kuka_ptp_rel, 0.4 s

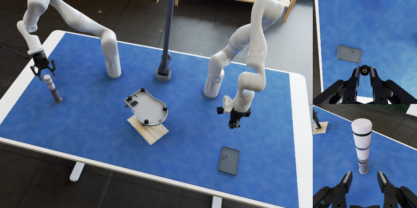R joints -64 44 27 101 -54 86 -21, 313 -647 147, 59 49 -64, 64 -77 0, 58. L joints -53 20 -47 104 17 63 79, 419 438 229, 0 1 -100, -99 -17 0, 22. Camera 1166 220 1309, -57 -13 -81, -24 97 2

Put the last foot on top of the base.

L: PTP_REL {A1 13.84, A2 0.94, A3 -0.13, A4 -3.61, A5 0.34, A6 2.97, A7 -13.15}
L: GRIP(0.0)
